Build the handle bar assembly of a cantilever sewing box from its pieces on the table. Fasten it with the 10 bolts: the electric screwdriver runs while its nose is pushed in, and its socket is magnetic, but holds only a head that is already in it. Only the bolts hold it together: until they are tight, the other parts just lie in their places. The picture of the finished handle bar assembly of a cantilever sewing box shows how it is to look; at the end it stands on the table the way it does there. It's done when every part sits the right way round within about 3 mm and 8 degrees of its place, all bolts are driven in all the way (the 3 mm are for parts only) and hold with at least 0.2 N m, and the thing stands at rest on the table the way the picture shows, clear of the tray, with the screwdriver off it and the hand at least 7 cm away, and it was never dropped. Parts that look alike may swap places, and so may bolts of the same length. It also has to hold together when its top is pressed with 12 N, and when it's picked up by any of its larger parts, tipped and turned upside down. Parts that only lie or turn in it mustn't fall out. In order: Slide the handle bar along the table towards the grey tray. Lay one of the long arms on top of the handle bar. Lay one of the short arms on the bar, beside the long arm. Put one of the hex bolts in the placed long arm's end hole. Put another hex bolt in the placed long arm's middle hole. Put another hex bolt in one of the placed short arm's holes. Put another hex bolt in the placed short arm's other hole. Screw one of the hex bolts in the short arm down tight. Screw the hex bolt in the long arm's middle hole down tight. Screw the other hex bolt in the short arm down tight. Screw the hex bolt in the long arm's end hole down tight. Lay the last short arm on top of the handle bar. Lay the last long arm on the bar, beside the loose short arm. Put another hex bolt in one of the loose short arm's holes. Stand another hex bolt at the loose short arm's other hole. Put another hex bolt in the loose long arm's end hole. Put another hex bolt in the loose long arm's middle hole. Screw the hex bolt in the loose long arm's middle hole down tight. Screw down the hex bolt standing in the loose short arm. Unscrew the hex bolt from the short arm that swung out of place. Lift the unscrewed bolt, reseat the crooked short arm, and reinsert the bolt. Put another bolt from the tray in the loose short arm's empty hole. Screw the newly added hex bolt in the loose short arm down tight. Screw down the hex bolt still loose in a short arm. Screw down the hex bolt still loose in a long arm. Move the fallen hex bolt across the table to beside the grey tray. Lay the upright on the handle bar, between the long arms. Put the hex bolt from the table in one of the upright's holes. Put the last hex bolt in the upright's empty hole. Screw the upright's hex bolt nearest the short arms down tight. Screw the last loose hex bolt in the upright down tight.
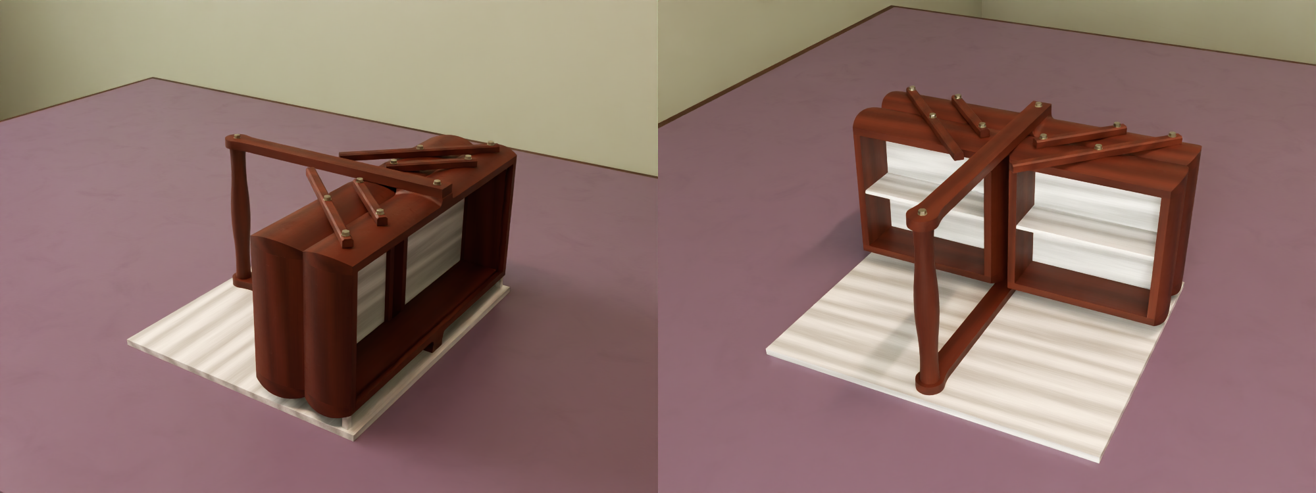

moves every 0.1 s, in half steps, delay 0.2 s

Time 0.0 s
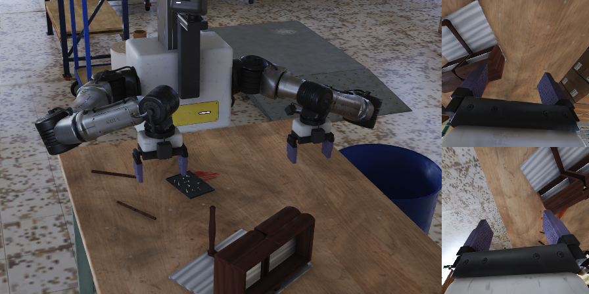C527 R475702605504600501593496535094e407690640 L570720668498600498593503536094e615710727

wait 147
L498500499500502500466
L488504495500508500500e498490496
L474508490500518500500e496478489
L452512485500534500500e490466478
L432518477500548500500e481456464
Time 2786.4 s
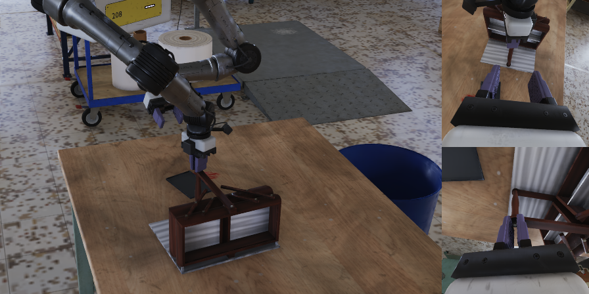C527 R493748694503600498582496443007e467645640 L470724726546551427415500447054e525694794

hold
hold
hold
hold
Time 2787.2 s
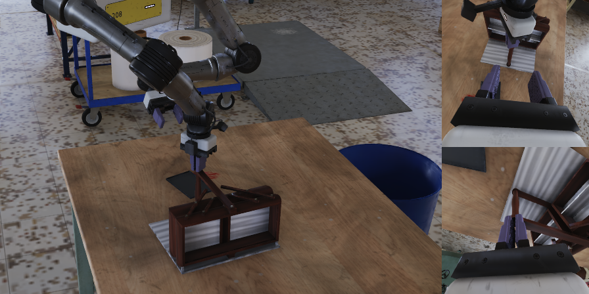C527 R493748694503600498585496448006e468644641 L470724727545551427415500447054e525694794

hold
R500500500500526500500
R500502500500574500500
R500502500500606500500e455552476
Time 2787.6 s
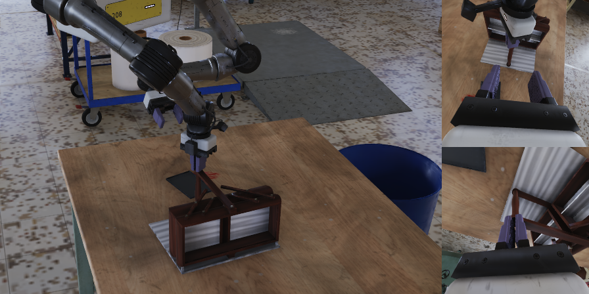C527 R493748693503600497576496436006e467645640 L470724727545551427415500447054e525694794

R500502500500618500500e440568474
R500502500500618500500
R501500498500618500500
R501500498498618499500
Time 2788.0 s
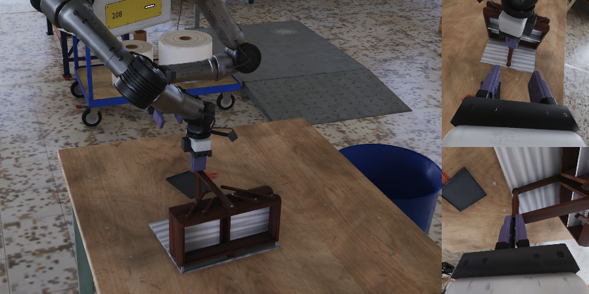C527 R491748694499600497500497400006e457657635 L470724727545552427415500447054e525694794

R500500500498618499500
R501500498500618500500
R501500498500618500500
R501500498500618500500
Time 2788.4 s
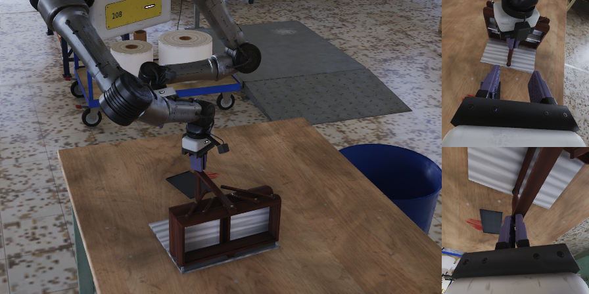C527 R490748695497600499422496437006e447667635 L470724727545552427415500447054e525694794

R501500498500618500500
R500500497498618499500
R500500497498618499500
R501500498500618500500
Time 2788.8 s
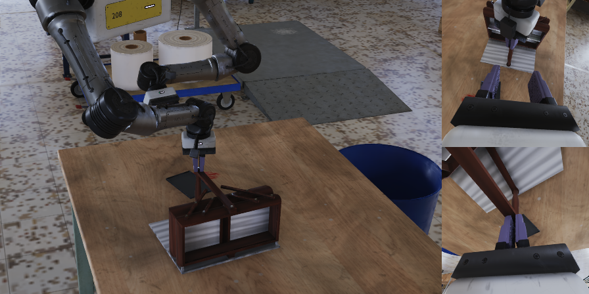C527 R491748697497600502402497521006e438678638 L470724727545552427415500447054e525694794

R501500498500618500500e465538528
R501500498500618500500
R500500500500618500500
R501500498500616500500
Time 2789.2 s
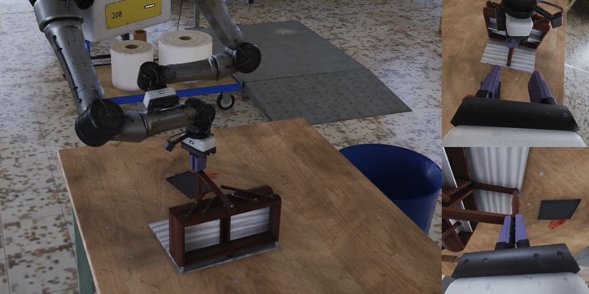C527 R492748697499600504455496589006e430687644 L470724727546552427415500447054e525693794

R501500498500614500500
R501500498500614500500e475528534
R501500498500616500500
R501500498500616500500
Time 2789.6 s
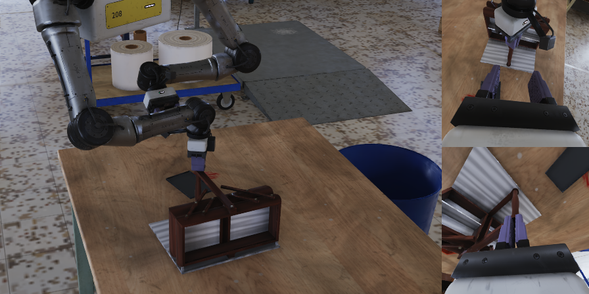C527 R494748697502600504529495596006e422695653 L470724727545552427415500447054e525693794

R501500498498618499500e472532556
R501500498498618499500
R501500498500616500500
R501500498500616500500e476526570
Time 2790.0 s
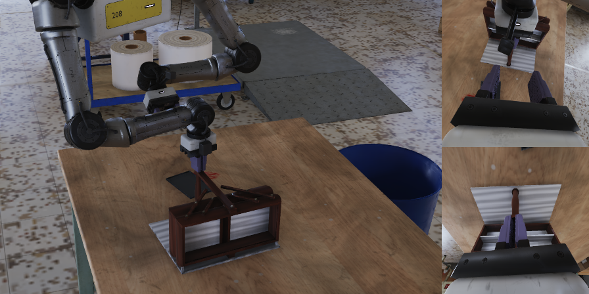C527 R494748695504600501596496528006e416702665 L470724727545552427415500447054e525693794

R501500498500618500500
R500500497498574499514
R500500497498480499504
R500500497500408500500e519482434
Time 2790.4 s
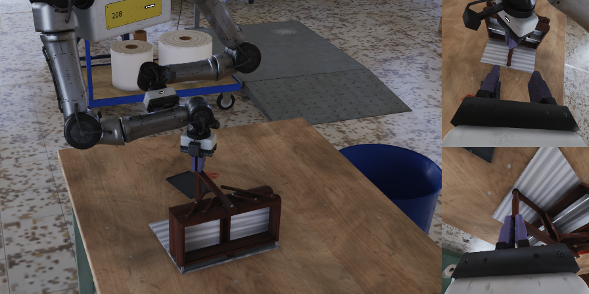C527 R493748694504600499593496464006e412706679 L470724727545552427415500447054e525694794

R501498498500384500500
R501498498500378500500
R500500503500378500500e530468430
R500500500500380500500
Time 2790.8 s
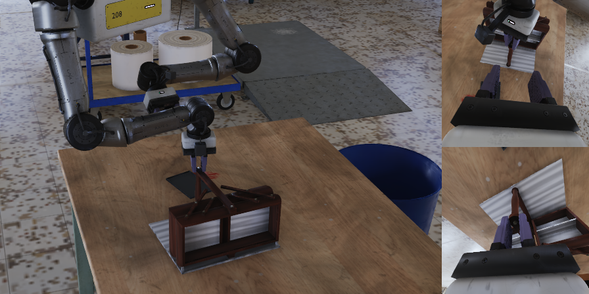C527 R494748695504600501587496549010e416702664 L470724727545551427415500447054e525693794

R501500498500382500500
R500500500502382501500
R499500502502382501500e538458448
R500498500500380500500
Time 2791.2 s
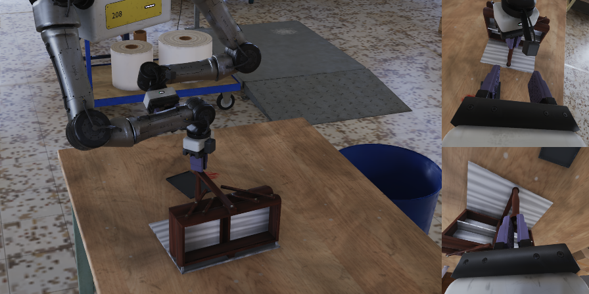C527 R494748697502600504516496599010e423694652 L470724727545551427415500447054e525693794

R501498498500382500500
R500500500500382500500
R498500499500382500500
R498500499499382502500
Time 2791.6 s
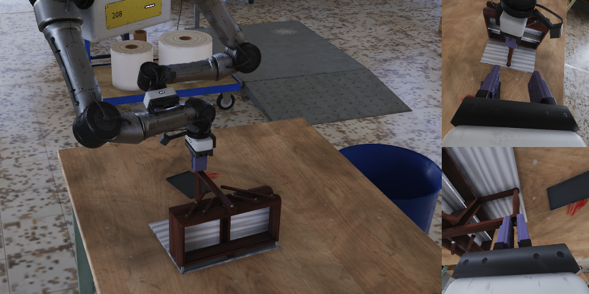C527 R492748697499600503433497574010e431685642 L470724727546551427415500447054e525693794

R500498500499382502500e547452474
R502498501502382501500
R502498501502382501500
R499500502500382500500
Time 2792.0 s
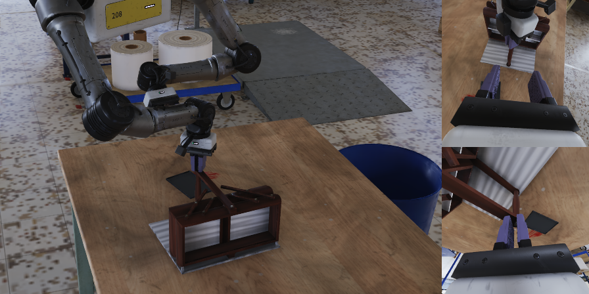C527 R491748696496600501400496495010e440675637 L470724726545551427415500447054e525694794

R499500502500380500500
R500500500500382500500
R503500500500382500500
R500500500500380500500
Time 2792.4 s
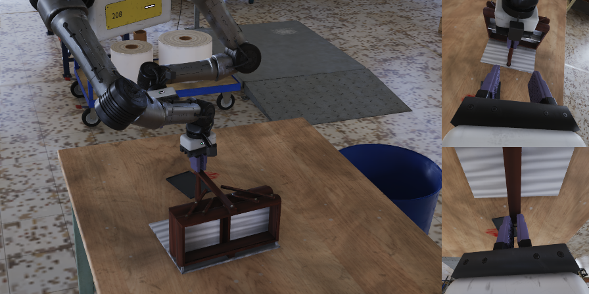C527 R491748694498600497442497419010e449666635 L470724726546551427415500447054e525694794

R500500500502382501500e546448506
R500500500499382502500
R502500501500382500500
R499500502500382500490
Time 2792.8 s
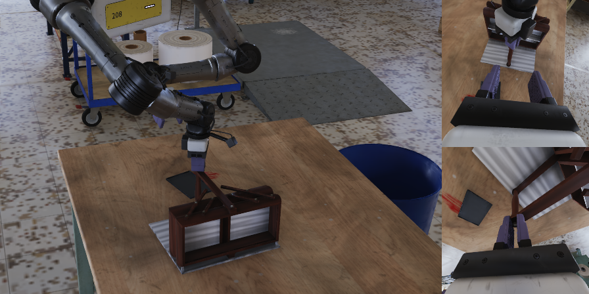C527 R492748693500600496516496401010e458655636 L470724726546551427415500447054e525694794

R498500499500380500500
R501500498500404500500
R500500500502452501500
hold
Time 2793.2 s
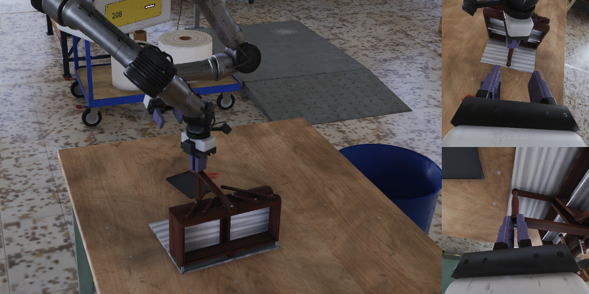C527 R493748694503600498586496449007e466646640 L470724727546551427415500447054e525694794

R500498500500498500500
hold
hold
hold
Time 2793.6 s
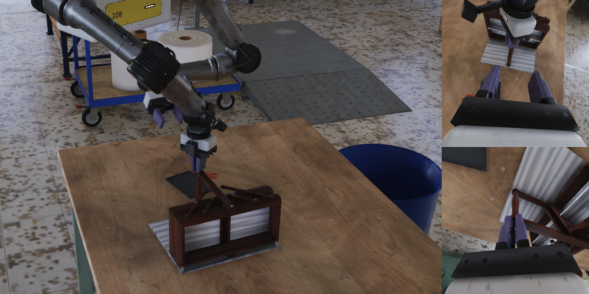C527 R493748694503600498587496451006e467646640 L470724727545551427415500447054e525694794

hold
hold
hold
hold
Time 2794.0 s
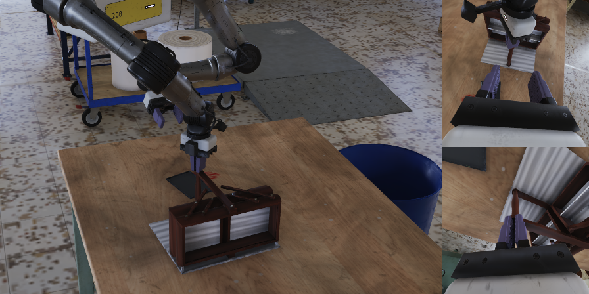C527 R493748694503600498587496451006e467646640 L470724727545551427415500447054e525694794

R500500500500516500500
R500500500500558500500
R500500500500598500500
R500500500500612500500
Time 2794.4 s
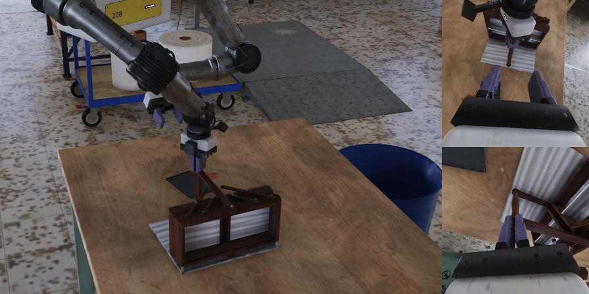C527 R493748693503600497569496428006e465648639 L470724727545551427415500447054e525694794

R500500500500616500500
R500500500500616500500
R500500500500616500500
R501500498500616500500
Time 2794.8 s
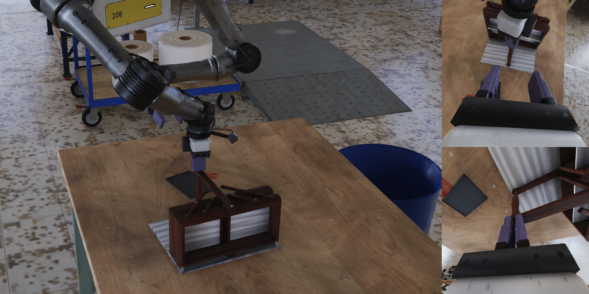C527 R491748694499600496489496401006e456658635 L470724727545552427415500447054e525694794

R501500498500616500500
R501500498500616500500
R501500498498616499500
R501500498498614499500e464540508
